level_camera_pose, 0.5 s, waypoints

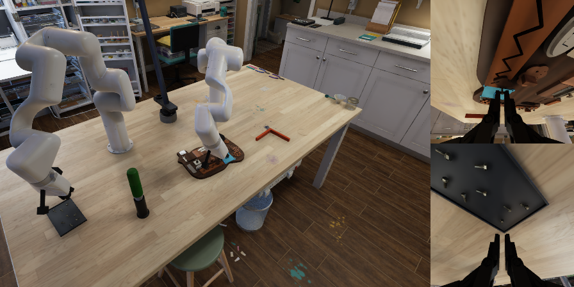R -567 770 619, 0 96 29, -100 0 0, 8. L 43 772 862, 27 88 39, -82 0 57, 6. Camera 826, 2 63 78, 100 -2 0
R358693405500596529400500500008 L511693465527588539418500557006

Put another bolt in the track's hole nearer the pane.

R358692405500596529400500500009 L511694466527588539418500557020
